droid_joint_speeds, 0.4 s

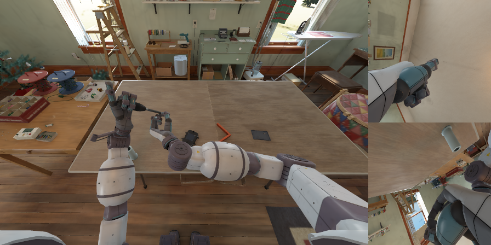R joints 56 30 -80 128 -34 -58 -50, 588 112 1060, 95 2 30, 14 86 -49, 0, tips 25 51 133, 28 66 135, 9 54 83. L joints 13 4 9 117 146 -56 3, 496 181 1218, -29 -65 70, -91 -4 -42, 0, tips 87 -116 98, 31 -47 93, 7 -44 85. Torso joints 522. Base. Head 0 50. Camera 161 0 1492, 64 0 -77, 0 -100 0

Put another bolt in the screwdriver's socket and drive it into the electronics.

[0.00, 0.08, -0.01, -0.03, -0.04, 0.08, 0.08, 1.00, 0.000, 0.000, 0.000, 0.000, 0.000, 0.000, 0.000, 0.000, 0.000, 0.00, 0.00, 0.00, 0.00, 0.00, 0.00, 0.00, 1.00, 0.000, 0.000, 0.000, 0.000, 0.000, 0.000, 0.000, 0.000, 0.000, 0.000, 0.000, 0.000, 0.000, 0.00, 0.00]
